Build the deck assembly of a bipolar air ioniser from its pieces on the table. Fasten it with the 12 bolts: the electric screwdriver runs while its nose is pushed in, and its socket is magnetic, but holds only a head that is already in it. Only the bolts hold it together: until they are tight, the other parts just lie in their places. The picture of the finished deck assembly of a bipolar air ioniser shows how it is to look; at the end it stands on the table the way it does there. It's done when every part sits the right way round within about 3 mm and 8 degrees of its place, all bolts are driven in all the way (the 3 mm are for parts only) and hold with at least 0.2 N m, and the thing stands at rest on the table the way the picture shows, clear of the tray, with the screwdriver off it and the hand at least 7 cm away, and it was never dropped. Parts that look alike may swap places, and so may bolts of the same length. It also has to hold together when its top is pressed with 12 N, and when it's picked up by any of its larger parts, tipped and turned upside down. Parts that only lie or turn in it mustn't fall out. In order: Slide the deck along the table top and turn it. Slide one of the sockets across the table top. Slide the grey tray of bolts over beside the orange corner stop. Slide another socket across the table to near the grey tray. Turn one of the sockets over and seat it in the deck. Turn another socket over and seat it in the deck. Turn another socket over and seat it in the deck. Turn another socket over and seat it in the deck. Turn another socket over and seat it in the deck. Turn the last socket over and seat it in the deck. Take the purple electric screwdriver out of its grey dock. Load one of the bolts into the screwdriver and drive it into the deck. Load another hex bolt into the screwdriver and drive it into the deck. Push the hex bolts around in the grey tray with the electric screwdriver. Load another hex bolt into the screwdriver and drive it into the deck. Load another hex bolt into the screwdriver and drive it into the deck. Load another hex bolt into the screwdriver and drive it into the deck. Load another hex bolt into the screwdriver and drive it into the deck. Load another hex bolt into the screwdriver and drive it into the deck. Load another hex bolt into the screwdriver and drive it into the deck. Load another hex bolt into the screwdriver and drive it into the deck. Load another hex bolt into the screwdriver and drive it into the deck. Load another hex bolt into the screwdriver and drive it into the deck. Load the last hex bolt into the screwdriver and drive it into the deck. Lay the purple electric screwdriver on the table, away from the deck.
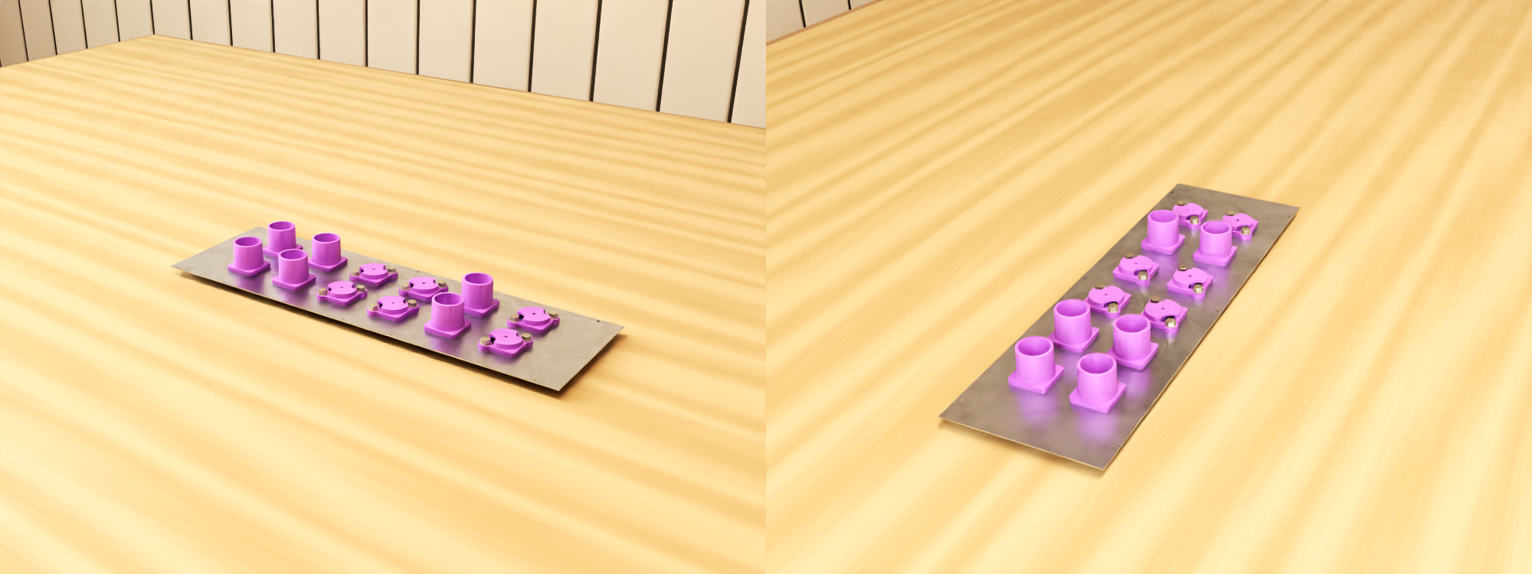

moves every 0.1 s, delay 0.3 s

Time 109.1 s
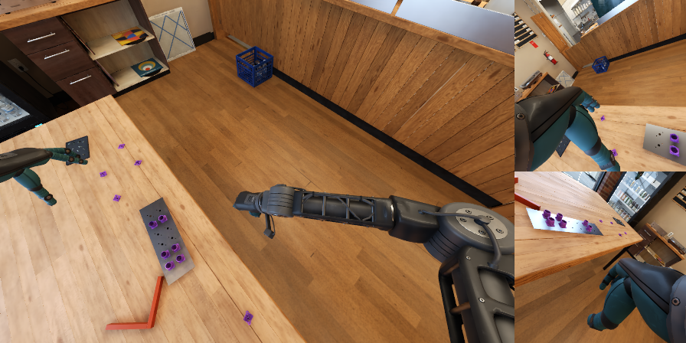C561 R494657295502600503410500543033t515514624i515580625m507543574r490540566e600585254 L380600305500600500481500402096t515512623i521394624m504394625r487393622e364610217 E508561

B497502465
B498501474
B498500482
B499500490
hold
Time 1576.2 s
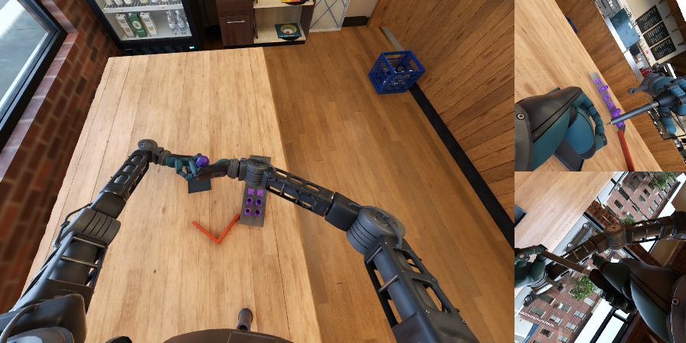C566 R445621317426487566435488425000t566595579i521530572m505527564r488529563e572614258 L438660313556509417422471444000t518460606i520450607m506455563r490457556e393617258 E507566

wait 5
Li501504498
R506499506498500496500 L498500504502501501500t500496498i500502498m500501501r500500501
R515498514496501492500 L496500509506502502500t500501499i499496500m500501505r500501505
R524498522495501488500 L504498517513504504500t500505501i499491501m500501510r500501507
R528502525494501485500 L516497522518506505500t500506501i499490501m500501506r500500507
R530504527493502483500 L522497524521506506500m500500502r500501505
R531505528493502483500 L523498523521506507500m500500502r500502504
R533506528493502484500e508452514 L523498522521506507500t500501500m500500504
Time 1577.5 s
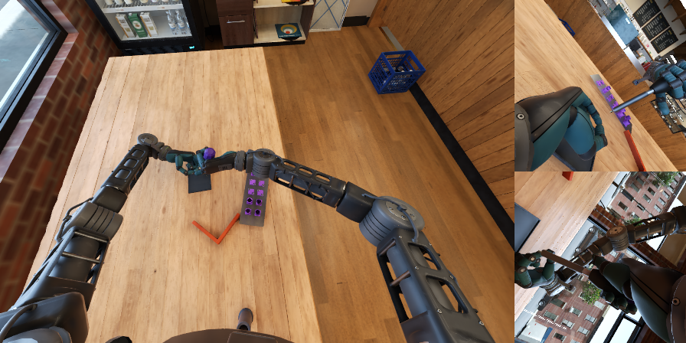C566 R454622325426503567433494426000t566595579i521530572m505527564r488529563e580601264 L440660320550526417420477444000t518464606i519442608m507456571r490458562e396614263 E507566

R535508528494501486500 L523497522521505507500
R539512527495501489500 L523498521521505507500e502492508
R541516523497501493500 L523499521521506507500
R538519519498501496500 L523499521521506507500
R531519514e504506497 L524499521521506507500
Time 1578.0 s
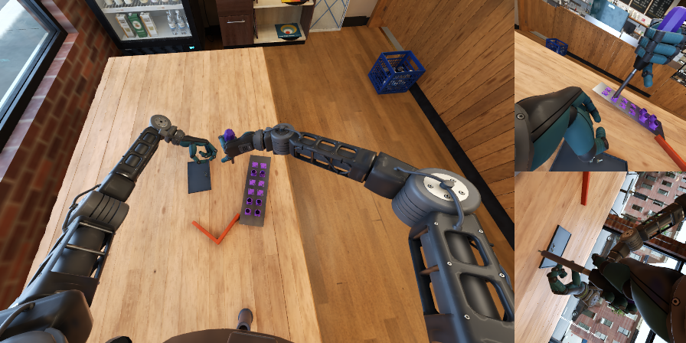C566 R475629346432529568430504428000t566595579i521530572m505527564r488529563e587583276 L454662338536562430417488446003t517466606i518439608m507457574r490460566e402612274 E507566

R519519509 L522499521522505507500
R507518504 L521500521522505506500
R500512500 L522500520521506506500
L523499520521506507500
R501500501 L517499514515504505500
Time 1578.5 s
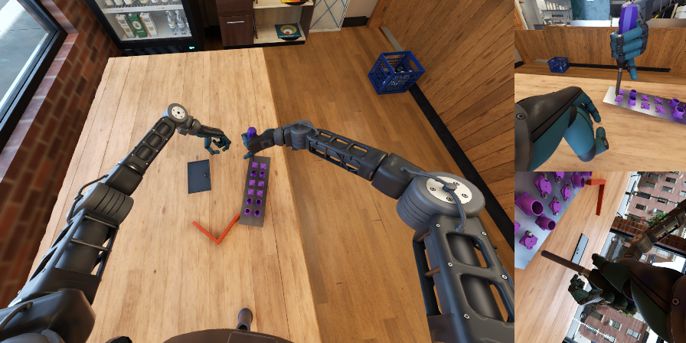C566 R487639347434532568430505429000t566595579i521530572m505527564r488529563e586585268 L464662345520589458412497453003t517466606i518439608m507457574r490460566e404608272 E507566

L507499506
hold
R499499500
hold
hold
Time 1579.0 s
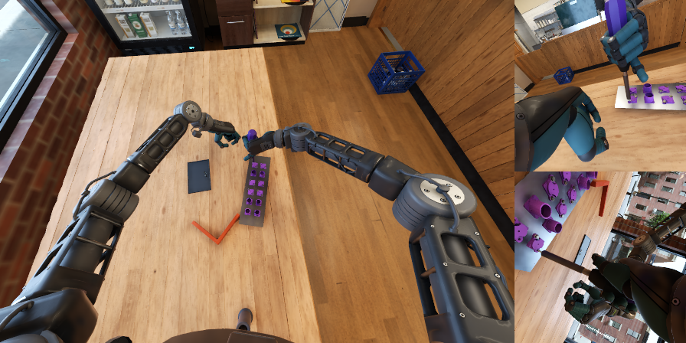C566 R486640346434532568430505429000t566595579i521530572m505527564r488529563e586586268 L470662352511597477409500458003t517466606i518439608m507457574r490460566e406607274 E507566

hold
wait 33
R501501501
R501502501
hold
R499500500
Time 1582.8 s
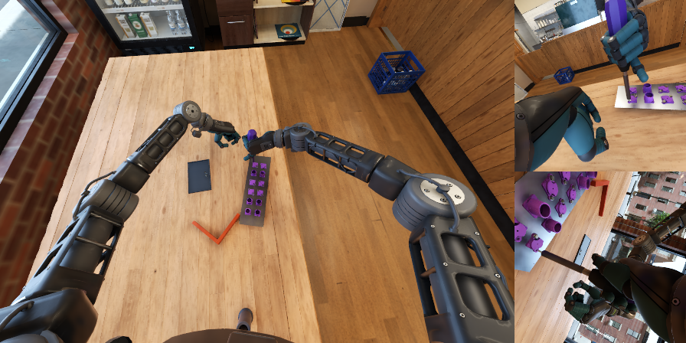C566 R487640347434532568430505429000t566595579i521530572m505527564r488529563e586586268 L470662352511597476409500458003t517466606i518439608m507457574r490460566e406607274 E507566

R500500499
hold
R501500500
R501500501
R500500502
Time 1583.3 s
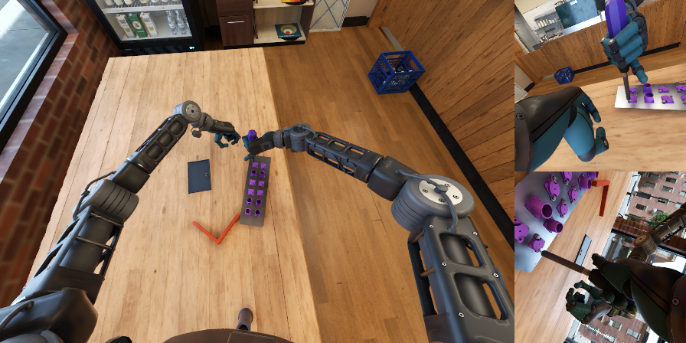C566 R487641346434532568430505429000t566595579i521530572m505527564r488529563e586586268 L470662352511597476409500458003t517466606i518439608m507457574r490460566e406607274 E507566

R499500502
R499500500
R499500499
R500499498
R501499498
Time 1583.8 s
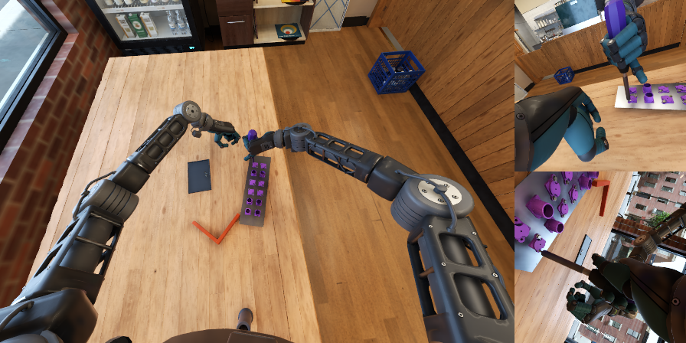C566 R487641347434532568430505429000t566595579i521530572m505527564r488529563e585587268 L470662352511597476409500458003t517466606i518439608m507457574r490460566e406607274 E507566

R502499500
R502500501
R500500502
R499500502
R498500500
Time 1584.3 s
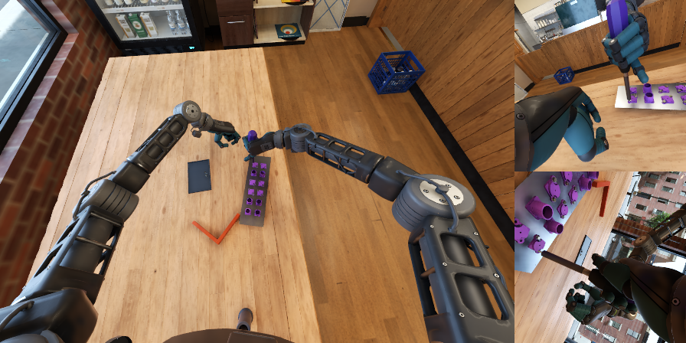C566 R487641346434532568430506429000t566595579i521530572m505527564r488529563e586587268 L470662352511597476409500458003t517466606i518439608m507457574r490460566e406607274 E507566

hold
R500499499
hold
R500500500
R500501500
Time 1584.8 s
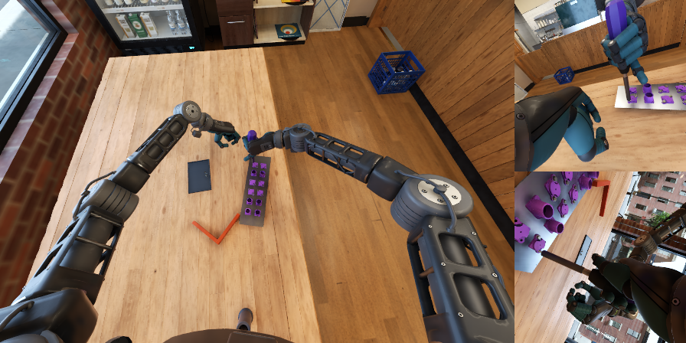C566 R487641347434532568430506429000t566595579i521530572m505527564r488529563e585587268 L470662352511597476409500458003t517466606i518439608m507457574r490460566e406607274 E507566

hold
hold
hold
hold
hold
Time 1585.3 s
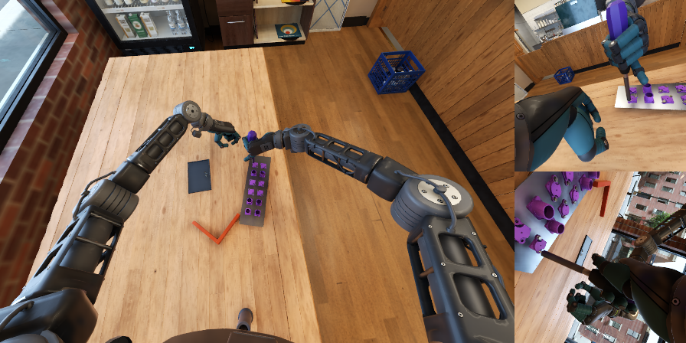C566 R487641346434532568430506429000t566595579i521530572m505527564r488529563e585587268 L470662352511597476409500458003t517466606i518439608m507457574r490460566e406607274 E507566

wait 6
R500500500
R500501500
hold
hold
R500499499
R501500499
R502500501
R501500501
R499500501
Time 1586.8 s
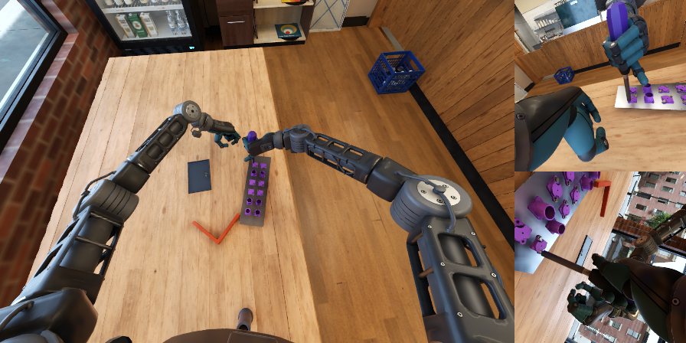C566 R487642346434532568430506429000t566595579i521530572m505527564r488529563e585587268 L470662352511597476409500458003t517466606i518439608m507457574r490460566e406607274 E507566

hold
R499499500
R499499499
R501500499
hold
